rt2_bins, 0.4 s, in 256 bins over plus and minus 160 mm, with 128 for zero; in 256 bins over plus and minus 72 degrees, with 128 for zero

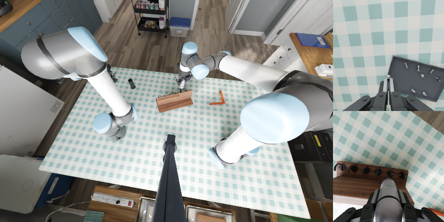R 454 -30 178, 1 1 -100, 52 -85 0, 35. L 506 595 62, 4 -3 -100, 6 100 -3, 2. Camera -100 9 842, 42 6 -91, 15 -99 0

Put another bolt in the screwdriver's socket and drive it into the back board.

0 128 128 127 128 128 128 176 116 68 161 115 140 143 255
